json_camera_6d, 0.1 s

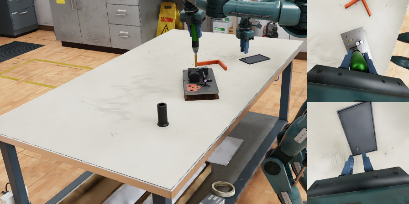R 516 -292 2241, 7 90 42, 40 37 -84, 26. L 203 -325 1891, 22 77 60, 83 17 -53, 34. Base. Camera 776, -7 -90 -42
{"right": {"position": [0.516, -0.292, 2.241], "rotation": [0.915, -0.226, 0.334, 0.397, 0.366, -0.841], "gripper": 0.026}, "left": {"position": [0.203, -0.325, 1.891], "rotation": [0.510, -0.611, 0.606, 0.833, 0.173, -0.526], "gripper": 0.034}, "base": [0.000, 0.000, 0.000]}

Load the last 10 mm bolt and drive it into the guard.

{"right": {"position": [0.516, -0.293, 2.241], "rotation": [0.915, -0.227, 0.333, 0.397, 0.366, -0.842], "gripper": 0.026}, "left": {"position": [0.202, -0.328, 1.889], "rotation": [0.510, -0.611, 0.606, 0.833, 0.174, -0.525], "gripper": 0.000}, "base": [0.000, 0.000, 0.000]}
